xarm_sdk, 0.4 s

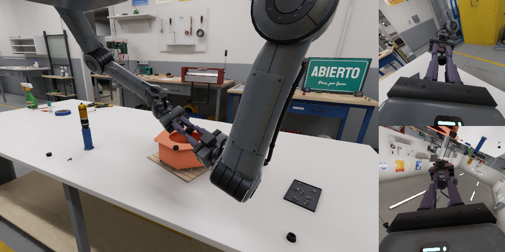R 187 -250 994, 37 93 8, -78 36 -52, 31. L 201 -214 998, -37 -92 -8, -78 36 -52, 21. Base. Camera -272 -577 1221, 75 57 -33, 61 -80 2
right.set_servo_cartesian([187.3, -250.5, 994.1, -81.7, 58.5, -14.9])
right.set_gripper_position(279)
left.set_servo_cartesian([201.2, -214.0, 998.0, -99.1, -58.3, 165.9])
left.set_gripper_position(187)
base.move(0.0, 0.0, 0.0)

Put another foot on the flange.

right.set_servo_cartesian([193.3, -329.7, 956.4, -130.7, 61.7, -59.0])
right.set_gripper_position(342)
left.set_servo_cartesian([210.8, -185.0, 995.8, -107.1, -41.4, 169.3])
left.set_gripper_position(112)
base.move(0.1, 0.0, 0.0)
